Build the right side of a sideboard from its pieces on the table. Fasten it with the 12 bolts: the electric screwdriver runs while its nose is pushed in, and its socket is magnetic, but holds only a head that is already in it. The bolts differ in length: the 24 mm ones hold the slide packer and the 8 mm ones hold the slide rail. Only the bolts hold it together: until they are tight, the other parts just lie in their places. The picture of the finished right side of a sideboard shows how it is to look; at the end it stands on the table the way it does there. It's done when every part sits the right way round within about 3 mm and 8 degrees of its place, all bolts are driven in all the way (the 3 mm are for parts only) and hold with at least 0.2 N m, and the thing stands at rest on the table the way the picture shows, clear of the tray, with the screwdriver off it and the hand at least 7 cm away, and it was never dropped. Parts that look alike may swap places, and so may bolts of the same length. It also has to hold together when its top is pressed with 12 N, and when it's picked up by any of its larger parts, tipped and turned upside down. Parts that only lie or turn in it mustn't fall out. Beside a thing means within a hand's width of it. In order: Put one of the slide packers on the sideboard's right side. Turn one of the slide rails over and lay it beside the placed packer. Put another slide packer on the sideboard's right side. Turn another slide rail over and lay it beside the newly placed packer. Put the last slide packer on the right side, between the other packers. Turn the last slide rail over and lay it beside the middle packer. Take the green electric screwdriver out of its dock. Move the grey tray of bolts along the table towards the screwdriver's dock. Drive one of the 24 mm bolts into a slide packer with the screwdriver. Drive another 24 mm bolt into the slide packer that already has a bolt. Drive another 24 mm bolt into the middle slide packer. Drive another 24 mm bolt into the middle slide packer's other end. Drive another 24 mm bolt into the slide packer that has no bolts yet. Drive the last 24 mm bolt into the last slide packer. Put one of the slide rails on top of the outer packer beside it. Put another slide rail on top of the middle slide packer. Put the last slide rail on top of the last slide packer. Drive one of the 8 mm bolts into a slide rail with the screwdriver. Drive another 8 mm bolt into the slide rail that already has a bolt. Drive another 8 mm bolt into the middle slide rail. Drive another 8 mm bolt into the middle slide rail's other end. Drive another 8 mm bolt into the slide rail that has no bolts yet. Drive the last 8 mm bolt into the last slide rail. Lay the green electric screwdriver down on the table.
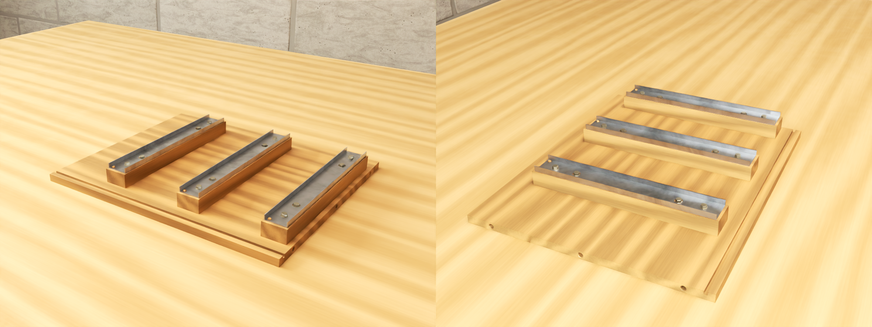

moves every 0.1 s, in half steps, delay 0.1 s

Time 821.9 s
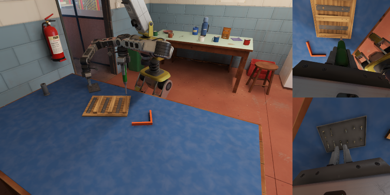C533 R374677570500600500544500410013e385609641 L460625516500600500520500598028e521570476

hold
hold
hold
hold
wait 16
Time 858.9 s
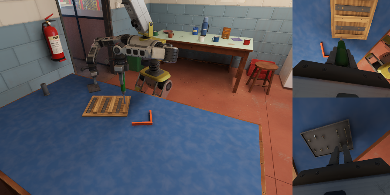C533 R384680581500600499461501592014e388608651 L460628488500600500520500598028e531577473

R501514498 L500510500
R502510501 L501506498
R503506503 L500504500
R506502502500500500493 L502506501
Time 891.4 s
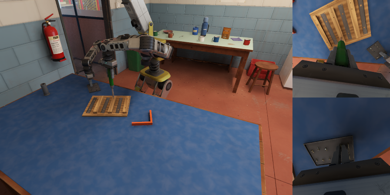C533 R375683577500600499454501589005e387613647 L435633517500600499418501558028e499566486

R497502497
R498504499
hold
L500498500
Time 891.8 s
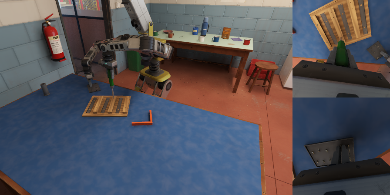C533 R374683576500600499454501589005e387614646 L435634517500600499418501558028e499566486

R499502502500500500495
hold
hold
hold
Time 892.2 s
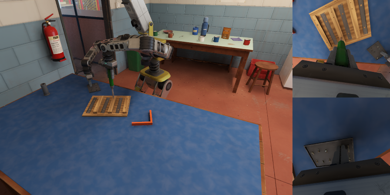C533 R373683576500600499454501589002e387614646 L435634517500600499418501558028e499566486

R501502498
hold
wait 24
R500486500 L500502500
R501466498 L500508500
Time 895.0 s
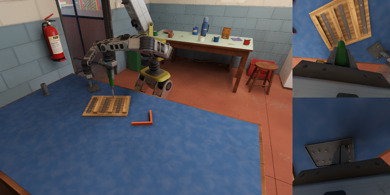C533 R374683576500600499454501589002e387614646 L435634517500600499418501558028e499566486

R506454490489488501500 L502510501
R518454476472474502500 L502512501
R526466467459464502500 L500510500
R531482461453458502500 L500514500
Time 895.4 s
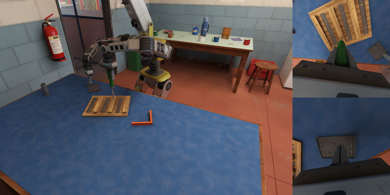C533 R376674573500599485443512581002e388611650 L435636517500600499418501558028e499567486

R532490459451456503500 L500514500
R534490458449456504500 L500514500
R535488459449456504500
R537488460451454503500 L501512498
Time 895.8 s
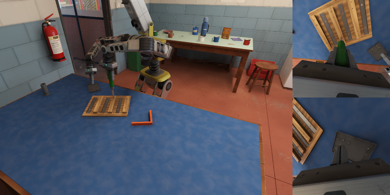C533 R384671564508587451420535548002e392609659 L435636517500600499418501558028e499567486

R535486462449454501500
R535486465451456503500
R537486466449456504500
R539484467449456504500
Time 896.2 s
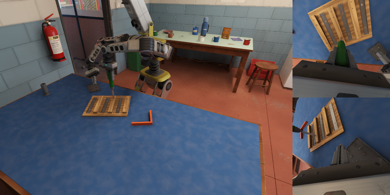C533 R392668556527564429410543504002e394610662 L435636517500600499418501558028e499568486

R540482468449456504500
R540482468449454504500 L502512501
R539484470449454504500e499558457
R539484473449454504500
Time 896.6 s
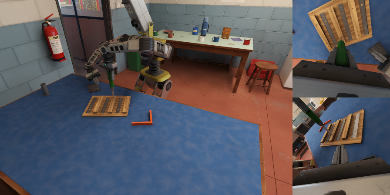C533 R400665549552536422415534459002e394620658 L435637517500600499418501558028e499568486

R540484474449456504500 L501512498
R539486476452456504500
R532490480459462505500
R523492485469472502500 L500512500
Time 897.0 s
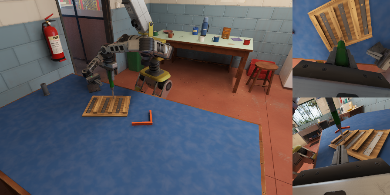C533 R409661544575511435434509425002e395633645 L435637517500600499418501558028e499568486

R514496493482484500500
hold
L501512498
R498502499502500501500
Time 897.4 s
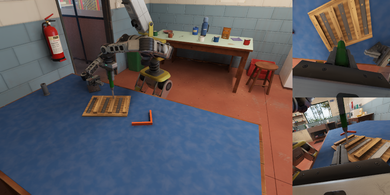C533 R411660543581504442442500419002e396638637 L435637517500600499418501558028e499568486

hold
hold
L502512501
R500500500
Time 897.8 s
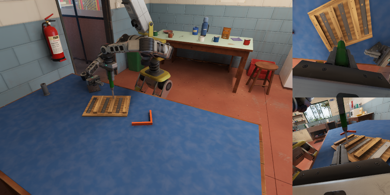C533 R411661542581505442442500419002e395638637 L435637517500600499418501558028e499568486

L500512500
hold
L501512498
hold
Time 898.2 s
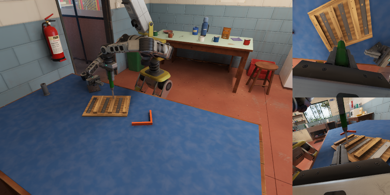C533 R411660543581505442442500419002e395638637 L435637517500600499418501558028e498568486

hold
L500512500
hold
hold
